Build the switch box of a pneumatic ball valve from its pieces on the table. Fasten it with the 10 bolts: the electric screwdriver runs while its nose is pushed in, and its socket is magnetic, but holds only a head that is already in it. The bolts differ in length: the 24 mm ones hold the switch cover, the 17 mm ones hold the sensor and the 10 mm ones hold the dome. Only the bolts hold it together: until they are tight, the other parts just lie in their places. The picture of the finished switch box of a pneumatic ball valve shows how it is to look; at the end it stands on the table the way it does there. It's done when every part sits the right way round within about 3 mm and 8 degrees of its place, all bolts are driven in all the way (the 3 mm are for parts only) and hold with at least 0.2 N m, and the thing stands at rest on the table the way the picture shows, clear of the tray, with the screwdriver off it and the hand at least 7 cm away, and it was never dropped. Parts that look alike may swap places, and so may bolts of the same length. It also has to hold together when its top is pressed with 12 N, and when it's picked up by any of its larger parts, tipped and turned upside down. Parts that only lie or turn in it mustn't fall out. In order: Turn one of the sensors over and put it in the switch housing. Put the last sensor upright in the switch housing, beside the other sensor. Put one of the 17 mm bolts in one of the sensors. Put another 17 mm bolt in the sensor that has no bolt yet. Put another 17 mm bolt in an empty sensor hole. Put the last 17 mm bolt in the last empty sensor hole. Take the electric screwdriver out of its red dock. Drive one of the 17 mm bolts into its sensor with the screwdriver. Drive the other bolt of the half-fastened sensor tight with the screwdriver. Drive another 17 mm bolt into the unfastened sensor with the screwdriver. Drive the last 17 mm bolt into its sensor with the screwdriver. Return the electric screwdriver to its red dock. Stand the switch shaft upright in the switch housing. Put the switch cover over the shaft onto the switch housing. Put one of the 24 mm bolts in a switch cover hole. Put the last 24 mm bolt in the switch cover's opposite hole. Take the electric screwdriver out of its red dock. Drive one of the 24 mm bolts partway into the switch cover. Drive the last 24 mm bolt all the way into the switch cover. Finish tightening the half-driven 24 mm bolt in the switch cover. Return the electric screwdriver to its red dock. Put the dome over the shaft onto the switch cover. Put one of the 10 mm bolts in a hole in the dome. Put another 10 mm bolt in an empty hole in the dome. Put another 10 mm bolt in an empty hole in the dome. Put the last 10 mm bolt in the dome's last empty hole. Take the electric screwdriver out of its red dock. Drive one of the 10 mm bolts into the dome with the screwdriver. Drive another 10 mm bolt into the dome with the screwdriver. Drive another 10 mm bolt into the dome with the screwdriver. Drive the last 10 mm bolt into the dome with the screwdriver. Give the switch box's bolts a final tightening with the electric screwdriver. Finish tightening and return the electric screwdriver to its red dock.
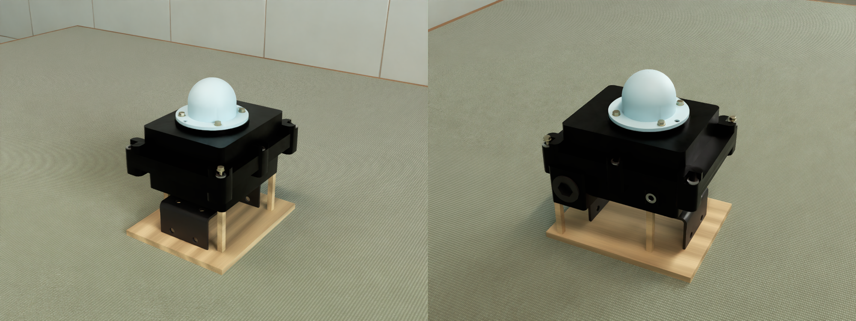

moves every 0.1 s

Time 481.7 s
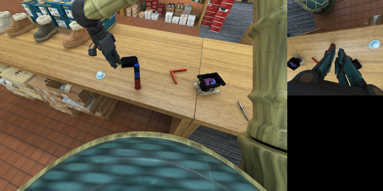C553 R463595377523597511429509570010e557493342

R502500500
hold
hold
hold
hold
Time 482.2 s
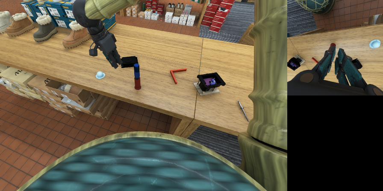C553 R464595377523597511430509570010e557492342

hold
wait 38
R500500500500500500540
R504500503499500501540
R511501507499501503540
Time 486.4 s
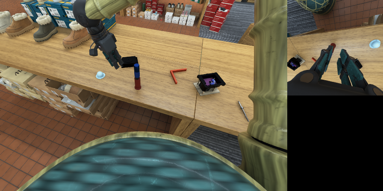C553 R464595378523597511429509570039e558493342

R521503513498502506523
R530504517496503508500e544514505
R536504520495503509500
R538505522495504510500
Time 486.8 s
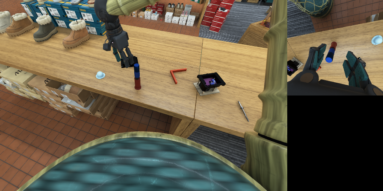C553 R476597384512599505432505573062e575498344

R533508520496504510500e548522502
R526515516497503508500
R517518511498502505500
R507516505
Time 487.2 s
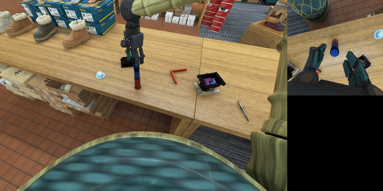C553 R487602391500600500435500576062e591506345

R501510501
hold
hold
hold
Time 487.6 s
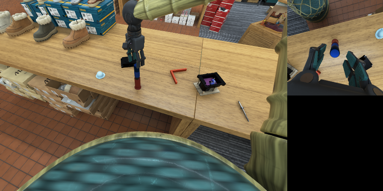C553 R488605392500600500435500576062e591507345

hold
hold
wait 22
R500502499
R500509499
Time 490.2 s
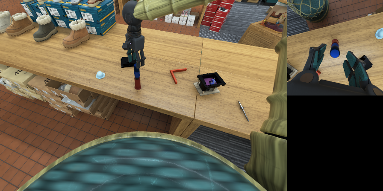C553 R488605392500600500435500576062e591507345

R499518498e500509506
R499526499501500500500
R500531500
R500533499e497515509
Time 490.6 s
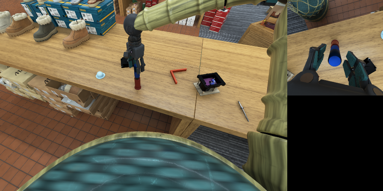C553 R488615392500600501435500576062e590511348

R500533499
R500530501
R500525501
R500516500
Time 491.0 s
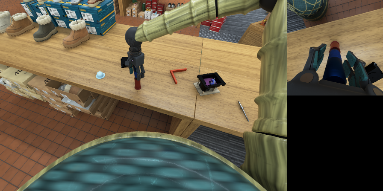C553 R488629392500600500435500576062e588517352

R500509500
R500504500
hold
R500500500500500500460
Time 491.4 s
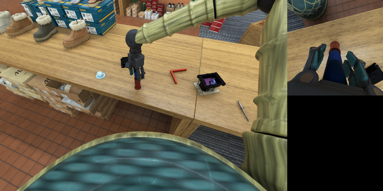C553 R488631392500600501435500576062e587518352

R500500500500500500460
R500500500500500500460
R500500500500500500460
hold
hold
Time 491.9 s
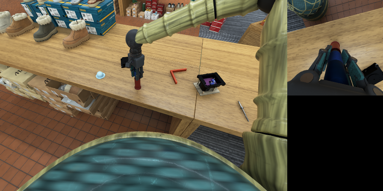C553 R488631392500600500435500576031e587518353

hold
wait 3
R499496500e503501500
R499485500
R500472500
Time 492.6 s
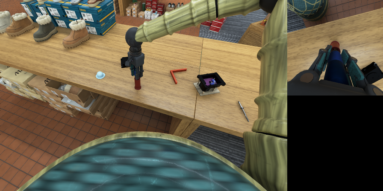C553 R488627392500600501435500576031e588518352

R498459499e506483490
R498455499
R499457500499500500500
R499463500
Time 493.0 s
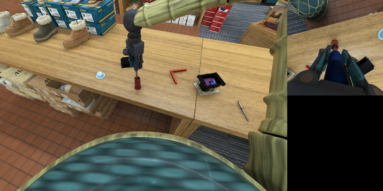C553 R487609392500600500435500576031e591510347

R500474500e503492494
R500485500
hold
hold
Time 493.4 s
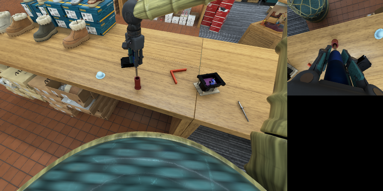C553 R488604392500600500435500576031e592507345

hold
hold
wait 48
R505497500
R515495499500502500500
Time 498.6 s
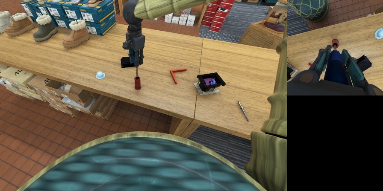C553 R489604392500600500435500576031e592507345

R528493498500504500500
R540491497500505500500e534497483
R549491497500506500500
R554495496500507500500e544500477
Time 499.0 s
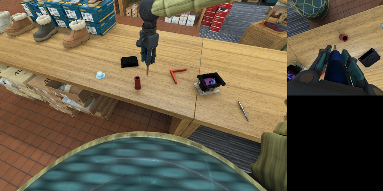C553 R504601391500600500440499580031e606505338

R555498496500507499500
R554500497500507499500e540504476
R552501498500506499500
R552501498500506499500e537507475
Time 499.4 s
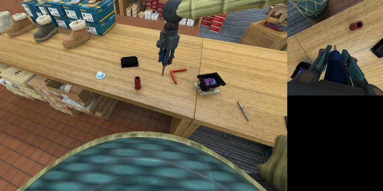C553 R530602390500600501450499586031e624507327

R551500496500507499500
R552500496500507499500
R552499497500507500500e535511471
R552500498500507500500
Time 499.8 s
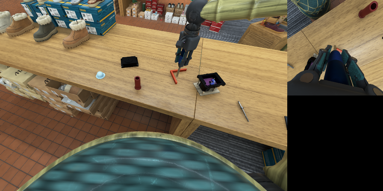C553 R553602388500600501459499591031e640511315

R553502499500506499500
R553501499500506499500e529513472
R552500498500507499500
R553500496500507499500e527516470
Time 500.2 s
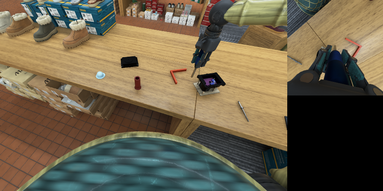C553 R576603388500600501468499595031e653517302

R552501496500507499500
R551502496500507499500
R549504497500506499500e521517474
R545506497500506499500
